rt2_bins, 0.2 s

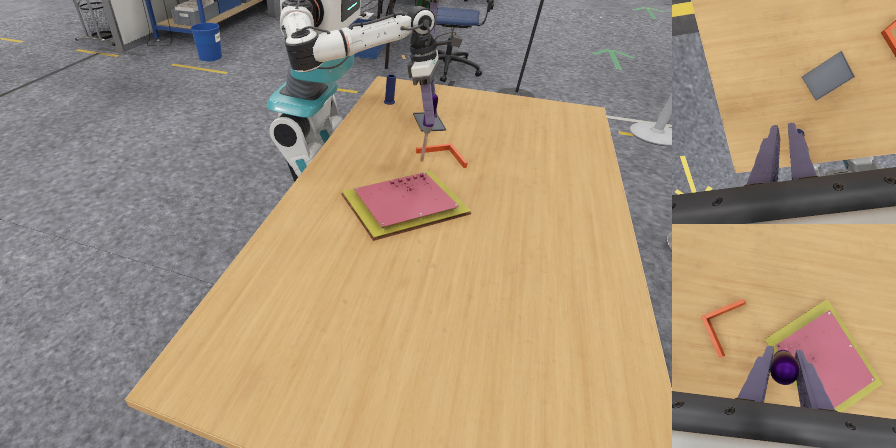R 516 -374 225, 25 0 -97, 0 -100 0, 32. L 400 199 288, 0 0 -100, 0 -100 0, 13. Base. Camera 647 -1538 783, -26 72 -64, 94 34 0

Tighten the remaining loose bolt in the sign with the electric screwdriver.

0 133 133 117 128 128 128 255 128 128 128 128 128 128 228 128 128 128
